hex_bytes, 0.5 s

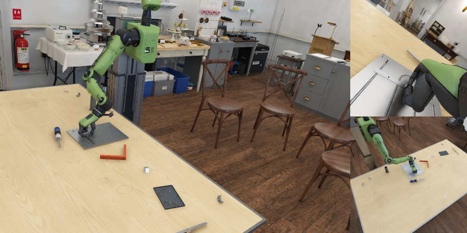R -379 890 1562, -6 100 -6, -78 -8 -62, 0, tips 18 34 107, 19 54 107, 7 44 65, -10 41 58. Base. Camera 1657, 6 40 91, 99 -15 0

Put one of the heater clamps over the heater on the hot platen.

8007FE7C4800800800FFB80080080080080080080080D7EE8008117EE800800800
